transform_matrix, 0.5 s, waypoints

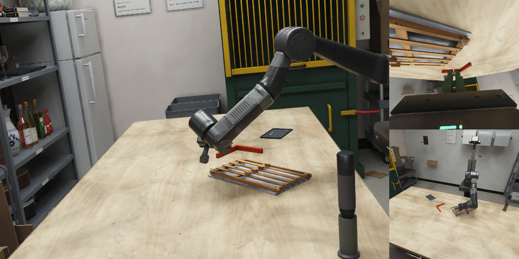R 706 -21 845, -18 -77 -62, 96 -28 7, 6. Base. Camera 612 1558 1312, 11 -97 -24, -99 -9 -11
matrix: 0.224 0.958 -0.182 0.706 0.577 -0.280 -0.767 -0.021 -0.786 0.067 -0.615 0.845; gripper: 0.006
base: 0.000 0.000 0.000

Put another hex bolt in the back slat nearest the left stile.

matrix: 0.128 0.968 -0.218 0.736 0.480 -0.253 -0.840 0.035 -0.868 0.003 -0.497 0.818; gripper: 0.004
